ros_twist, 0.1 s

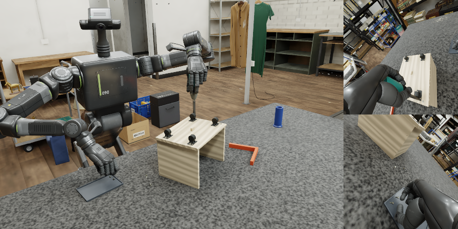R 441 -204 23, 0 0 -100, 85 52 0, 2, tips 18 34 106, 18 60 108, 7 43 74, -10 40 66, -21 39 60. L 492 188 300, 1 -3 -100, -87 50 -3, 12, tips 33 -36 121, 24 -61 124, 6 -64 125, -11 -42 55, -22 -41 51. Base. Camera 1324 -484 600, -78 52 -35, 57 82 -4

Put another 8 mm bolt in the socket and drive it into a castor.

right_twist: {linear: {x: 0.000, y: 0.000, z: 0.000}, angular: {x: 0.00, y: 0.00, z: 0.00}}
right_gripper: {position: 0.002}
right_thumb: {thumb_x: 0.000, thumb_y: 0.000, thumb_z: 0.000}
right_index: {index_x: 0.000, index_y: 0.000, index_z: 0.000}
right_middle: {middle_x: 0.000, middle_y: 0.000, middle_z: 0.000}
right_ring: {ring_x: 0.000, ring_y: 0.000, ring_z: 0.000}
right_little: {little_x: 0.000, little_y: 0.000, little_z: 0.000}
left_twist: {linear: {x: 0.000, y: 0.000, z: 0.000}, angular: {x: 0.00, y: 0.00, z: 0.00}}
left_gripper: {position: 0.013}
left_thumb: {thumb_x: 0.024, thumb_y: 0.030, thumb_z: 0.004}
left_index: {index_x: -0.002, index_y: -0.021, index_z: 0.006}
left_middle: {middle_x: -0.001, middle_y: -0.025, middle_z: 0.005}
left_ring: {ring_x: 0.000, ring_y: 0.000, ring_z: 0.000}
left_little: {little_x: 0.000, little_y: 0.000, little_z: 0.000}
cmd_vel: {linear: {x: 0.000, y: 0.000}, angular: {z: 0.00}}
